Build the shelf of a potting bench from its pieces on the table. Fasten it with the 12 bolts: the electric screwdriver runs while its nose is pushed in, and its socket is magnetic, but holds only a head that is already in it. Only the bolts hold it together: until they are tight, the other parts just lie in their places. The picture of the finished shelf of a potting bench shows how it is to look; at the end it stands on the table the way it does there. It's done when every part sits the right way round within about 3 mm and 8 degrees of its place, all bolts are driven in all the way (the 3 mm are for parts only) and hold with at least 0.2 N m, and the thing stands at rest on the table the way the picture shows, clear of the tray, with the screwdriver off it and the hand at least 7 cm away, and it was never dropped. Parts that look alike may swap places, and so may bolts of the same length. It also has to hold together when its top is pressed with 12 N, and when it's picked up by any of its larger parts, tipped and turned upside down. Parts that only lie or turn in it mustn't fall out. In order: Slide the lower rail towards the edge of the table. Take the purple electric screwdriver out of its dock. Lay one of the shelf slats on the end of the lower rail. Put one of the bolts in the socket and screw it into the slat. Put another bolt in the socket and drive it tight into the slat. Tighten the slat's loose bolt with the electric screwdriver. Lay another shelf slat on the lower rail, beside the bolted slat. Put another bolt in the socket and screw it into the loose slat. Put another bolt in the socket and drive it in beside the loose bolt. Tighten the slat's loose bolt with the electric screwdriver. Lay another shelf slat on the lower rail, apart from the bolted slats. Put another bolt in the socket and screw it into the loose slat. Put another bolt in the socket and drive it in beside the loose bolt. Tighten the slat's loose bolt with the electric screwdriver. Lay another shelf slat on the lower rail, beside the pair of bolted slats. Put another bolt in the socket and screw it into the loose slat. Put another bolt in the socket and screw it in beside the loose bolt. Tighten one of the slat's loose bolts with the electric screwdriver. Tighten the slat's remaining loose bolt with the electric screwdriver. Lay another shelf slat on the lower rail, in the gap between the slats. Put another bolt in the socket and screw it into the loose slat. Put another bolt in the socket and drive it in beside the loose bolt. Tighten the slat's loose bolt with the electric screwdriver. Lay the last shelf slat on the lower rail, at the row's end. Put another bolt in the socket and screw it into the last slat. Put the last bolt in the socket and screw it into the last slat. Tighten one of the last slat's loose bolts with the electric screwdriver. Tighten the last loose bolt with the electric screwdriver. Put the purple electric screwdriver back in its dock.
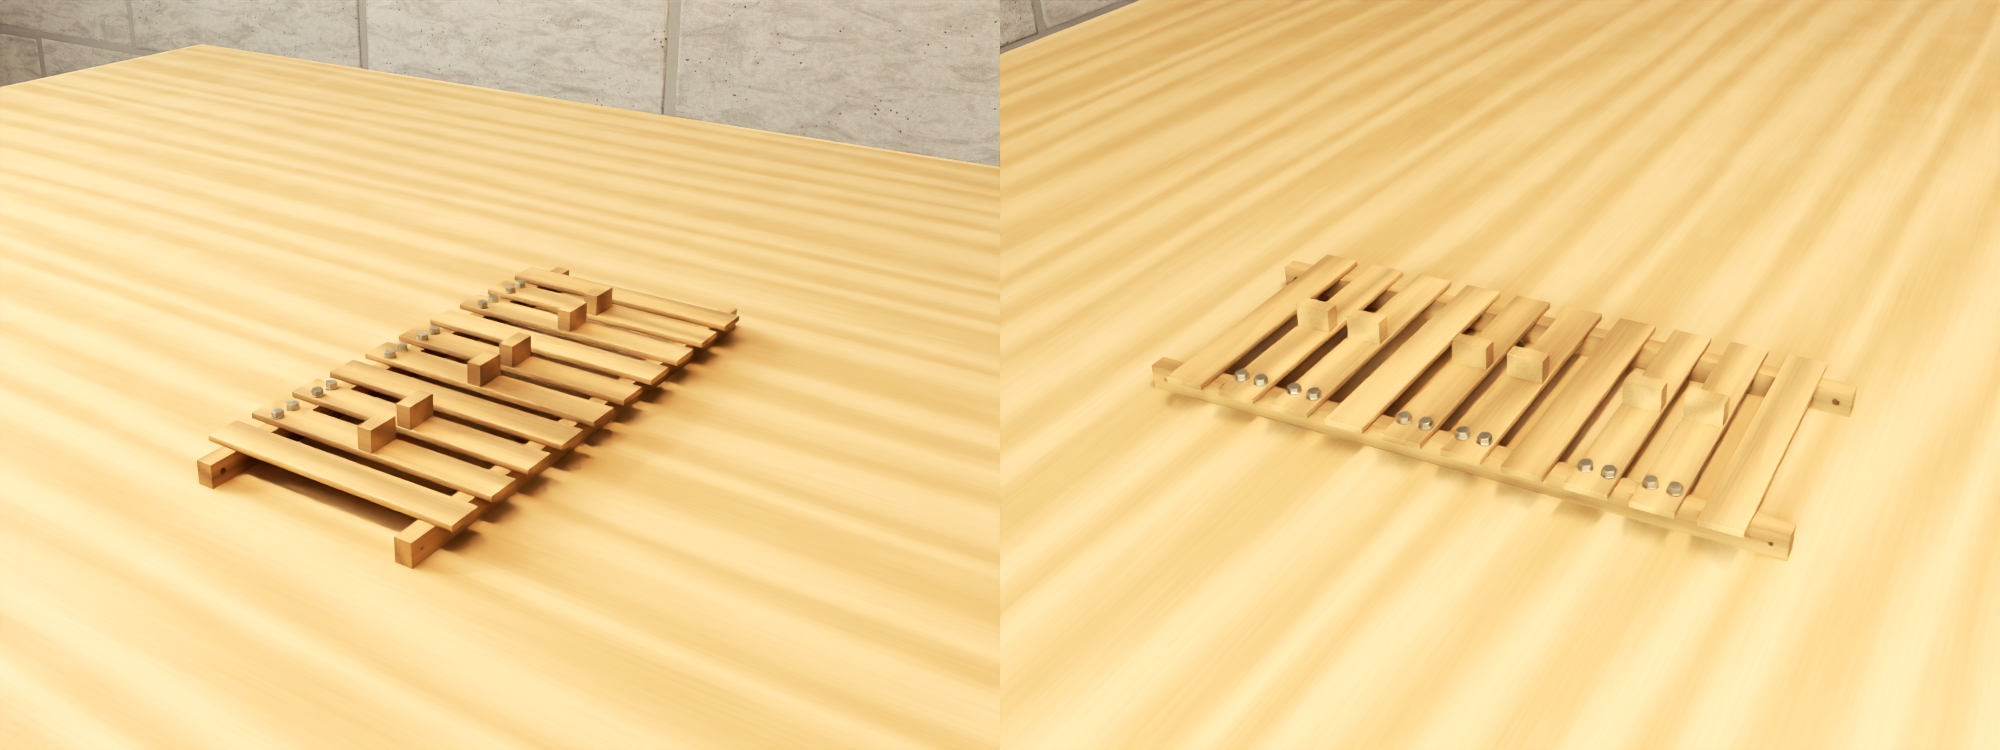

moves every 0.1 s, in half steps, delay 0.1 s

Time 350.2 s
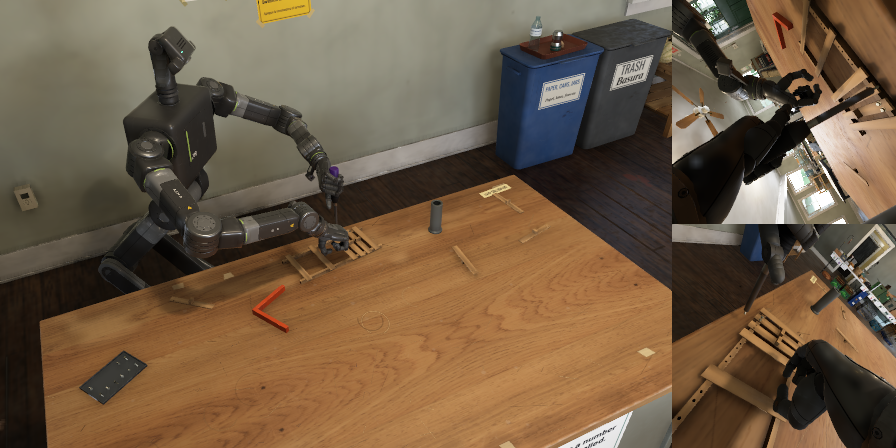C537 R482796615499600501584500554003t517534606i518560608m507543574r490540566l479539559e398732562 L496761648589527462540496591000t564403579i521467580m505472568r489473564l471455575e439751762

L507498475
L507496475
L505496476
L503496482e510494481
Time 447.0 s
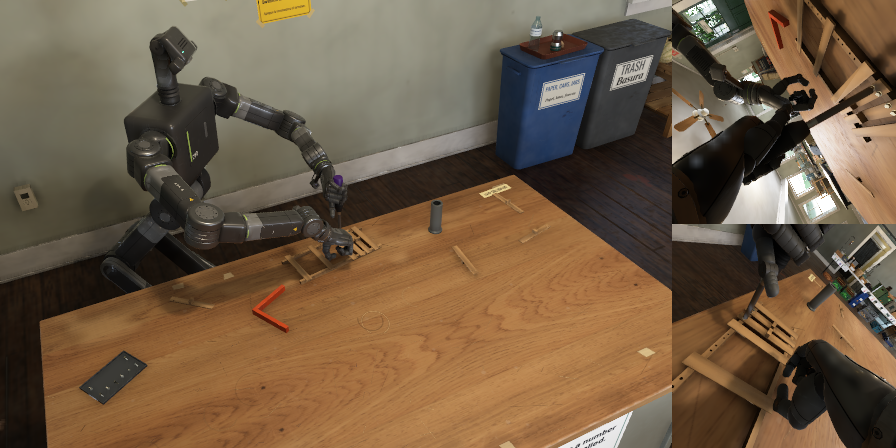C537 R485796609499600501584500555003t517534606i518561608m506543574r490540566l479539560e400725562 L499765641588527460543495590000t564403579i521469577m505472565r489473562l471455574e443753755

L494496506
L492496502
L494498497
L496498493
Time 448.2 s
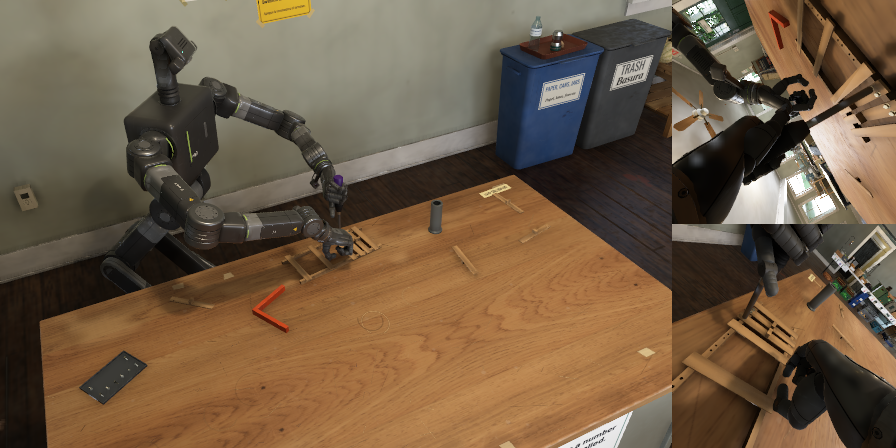C537 R485796609499600501584500555003t517534606i518561608m506543574r490540566l479539560e400725562 L499765641588527460543496590000t564403579i521469577m505472565r489473562l471455574e443753755

L497498499
L499504498
L501510497
L502514499
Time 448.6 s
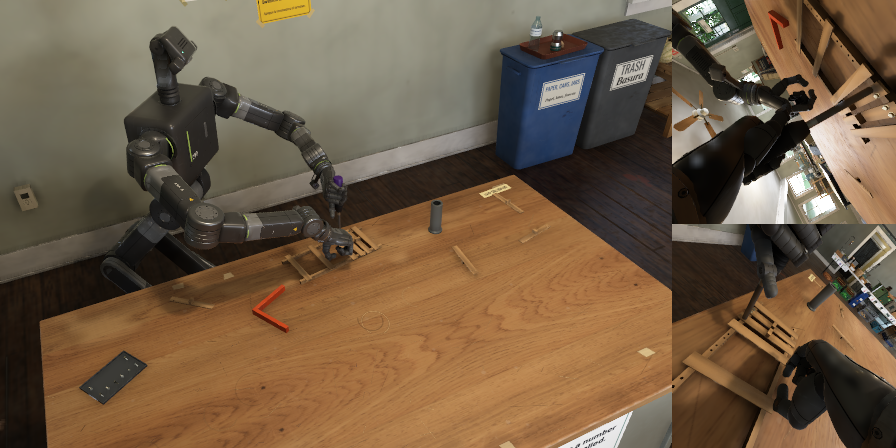C537 R485796610499600501584500555003t517534606i518561608m506543574r490540566l479539560e400725562 L499766641588527460542496590000t564403579i521469577m505472565r489473562l471455574e442754755

L503518501
L504522500
L507522500
hold
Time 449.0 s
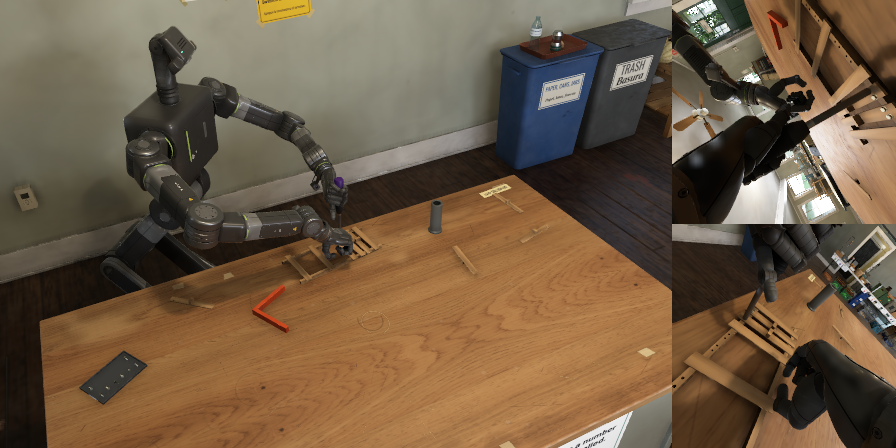C537 R485796610499600501584500555003t517534606i518561608m506543574r490540566l479539560e400725562 L500767641587528460543496590000t564403579i521469577m505472565r489473562l471455574e442754754

L503520501
hold
hold
hold
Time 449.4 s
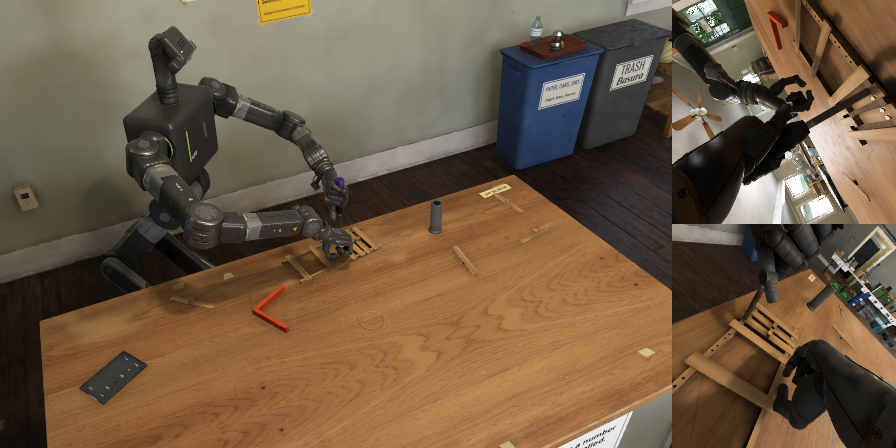C537 R485796610499600501584500555003t517534606i518561608m506543574r490540566l479539560e400725562 L500767640587529460543496590000t564403579i520469577m505473565r489474562l471455574e443753754

hold
hold
hold
hold
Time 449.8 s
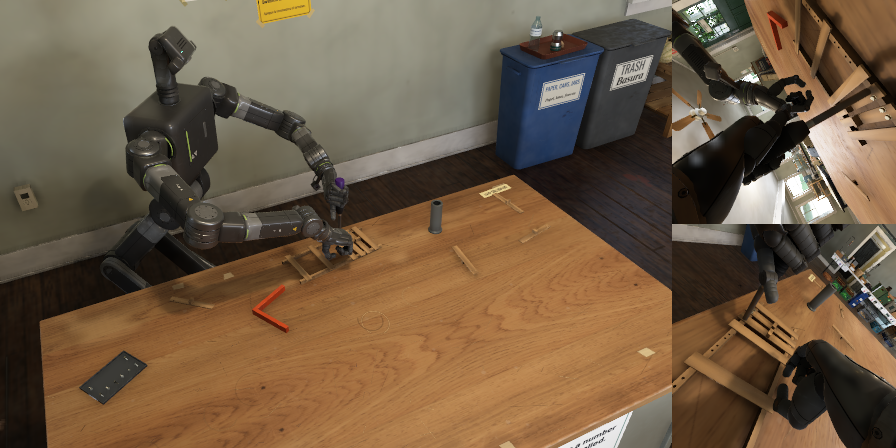C537 R485796610499600501584500555003t517534606i518561608m506543574r490540566l479539560e400725562 L500767640587529460543496590000t564403579i520469577m505473565r489474562l471455574e443753754

hold
hold
hold
hold
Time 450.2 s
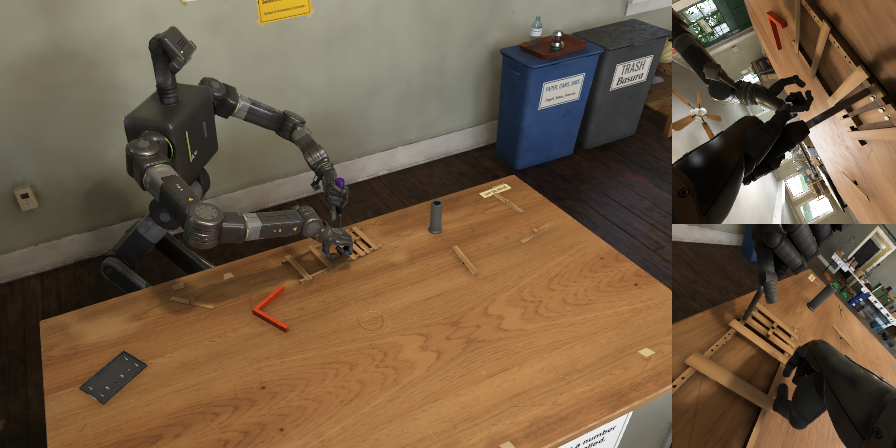C537 R485796610499600501584500555003t517534606i518561608m506543574r490540566l479539560e400725562 L500767640587529460543496590000t564403579i520469577m505473565r489474562l471455574e443753754

hold
hold
Li501500497m500499497r500499498
hold
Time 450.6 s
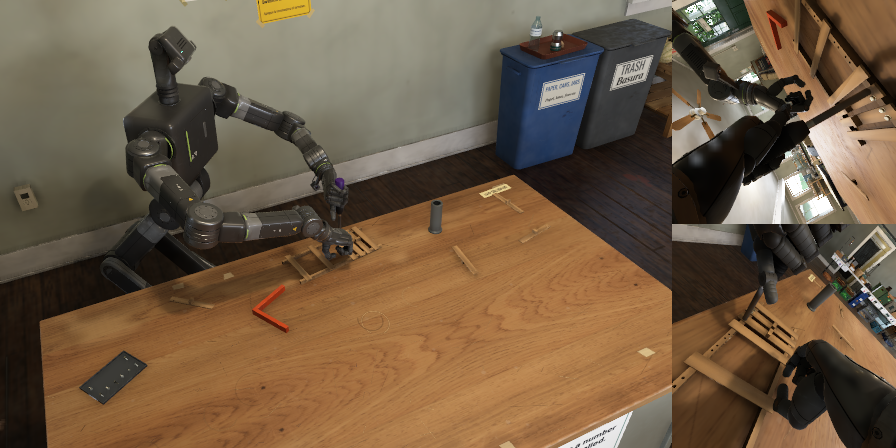C537 R485796610499600501584500555003t517534606i518561608m506543574r490540566l479539560e400725562 L500768640587529460542496590000t564403579i520469577m505473565r489474562l471455574e443753754

hold
hold
hold
hold
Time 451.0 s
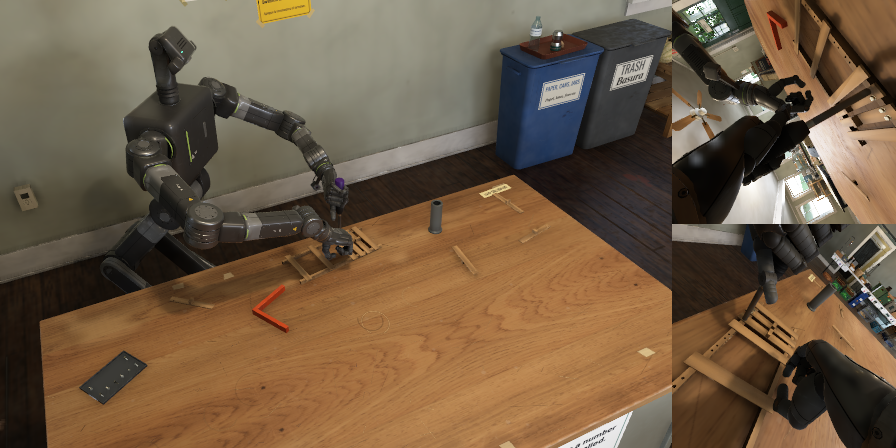C537 R485796610499600501584500555003t517534606i518561608m506543574r490540566l479539560e400725562 L500768640587529460543496590000t564403579i521469576m505473565r488474561l471455574e443753754

hold
hold
hold
hold
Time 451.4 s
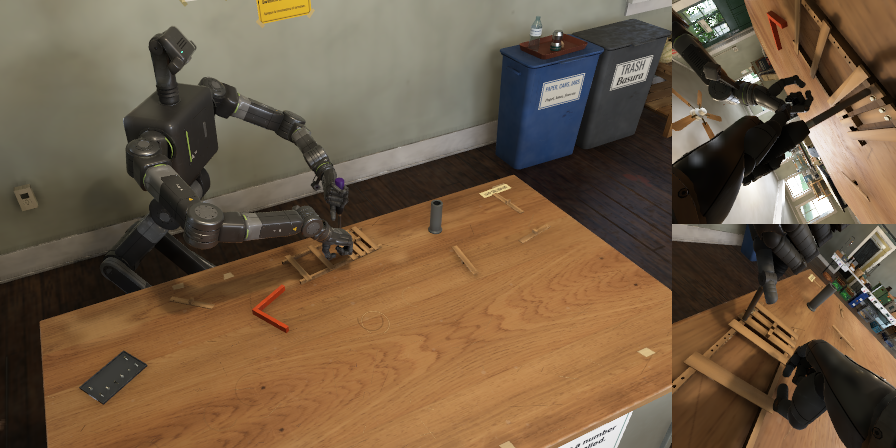C537 R485796610499600501584500555003t517534606i518561608m506543574r490540566l479539560e400725562 L500768640587529460543496590000t564403579i521469576m505473565r488474561l471455574e443753754

L499514503
L498508504
L494502506
L494496506
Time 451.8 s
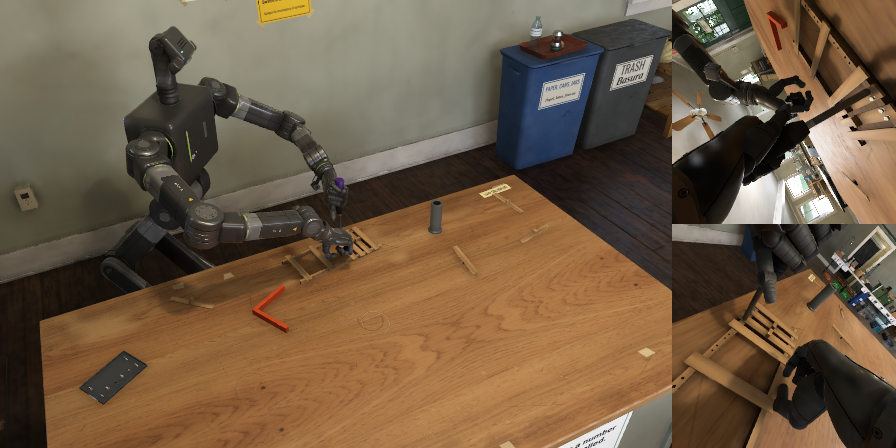C537 R485796610499600501584500555003t517534606i518561608m506543574r490540566l479539560e400725562 L500767641587529460543496590000t564403579i521469576m505473565r489474561l471455574e443753754

L494494506
L496496505
L497498502
hold
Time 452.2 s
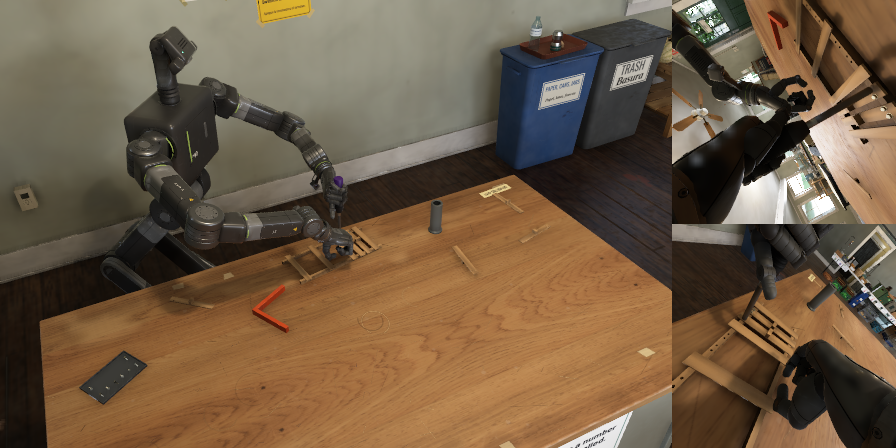C537 R485796609499600501584500555003t517534606i518561608m506543574r490540566l479539560e400725562 L499766641587528460543496590000t564403579i521469577m505473565r489474561l471455574e442754755

hold
hold
hold
hold
